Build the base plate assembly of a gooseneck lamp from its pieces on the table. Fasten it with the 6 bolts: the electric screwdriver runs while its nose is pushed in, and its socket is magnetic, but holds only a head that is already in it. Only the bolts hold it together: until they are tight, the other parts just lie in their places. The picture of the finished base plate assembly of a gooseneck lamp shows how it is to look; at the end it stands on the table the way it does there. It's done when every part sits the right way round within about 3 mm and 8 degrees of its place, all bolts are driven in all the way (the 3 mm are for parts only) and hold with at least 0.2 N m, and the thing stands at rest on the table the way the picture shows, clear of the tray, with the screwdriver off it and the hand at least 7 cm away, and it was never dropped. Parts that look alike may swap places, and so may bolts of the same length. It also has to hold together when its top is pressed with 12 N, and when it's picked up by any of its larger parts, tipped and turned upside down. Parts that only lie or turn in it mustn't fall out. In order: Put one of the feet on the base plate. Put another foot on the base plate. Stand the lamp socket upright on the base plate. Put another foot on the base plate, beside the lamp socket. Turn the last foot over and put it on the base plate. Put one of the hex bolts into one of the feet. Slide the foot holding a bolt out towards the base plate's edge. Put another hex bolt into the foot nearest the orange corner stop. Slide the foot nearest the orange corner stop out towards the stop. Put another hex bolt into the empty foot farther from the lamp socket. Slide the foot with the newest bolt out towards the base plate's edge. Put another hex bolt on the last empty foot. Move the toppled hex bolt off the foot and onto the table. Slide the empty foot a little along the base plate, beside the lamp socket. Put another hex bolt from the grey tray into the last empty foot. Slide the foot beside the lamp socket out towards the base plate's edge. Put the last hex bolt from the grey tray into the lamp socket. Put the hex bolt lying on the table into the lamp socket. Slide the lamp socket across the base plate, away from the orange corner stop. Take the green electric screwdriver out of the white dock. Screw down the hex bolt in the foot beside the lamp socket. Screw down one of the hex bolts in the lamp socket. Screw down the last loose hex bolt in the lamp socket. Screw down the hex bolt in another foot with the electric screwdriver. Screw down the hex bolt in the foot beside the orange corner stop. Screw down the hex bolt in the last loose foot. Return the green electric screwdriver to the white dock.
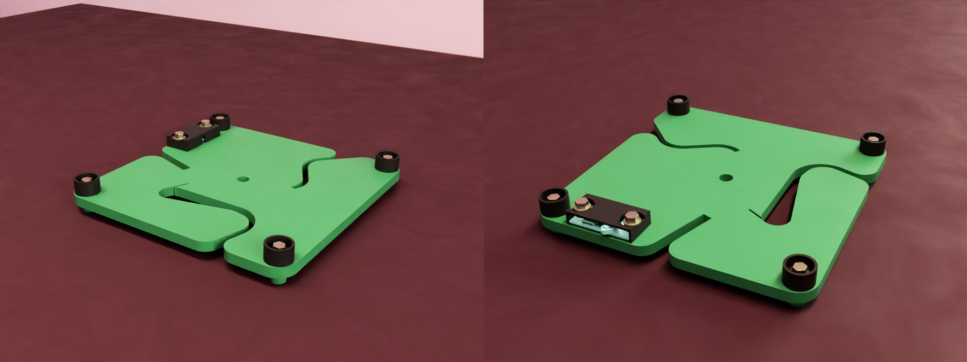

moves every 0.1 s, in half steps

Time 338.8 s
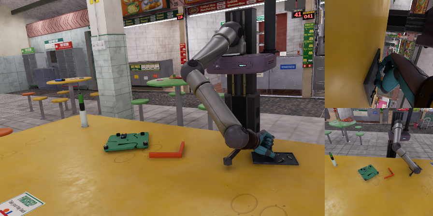C513 R596605475582557497510491599001t517534606i519556608m506544570r490540563l479539557e527526516

R499490502
R499488502
R501486503
R501488503
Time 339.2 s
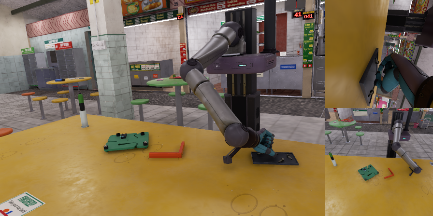C513 R596603475582557497510491599000t517535606i519556608m506544570r490540563l479539557e527525516

hold
hold
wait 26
R501492503
R501478503
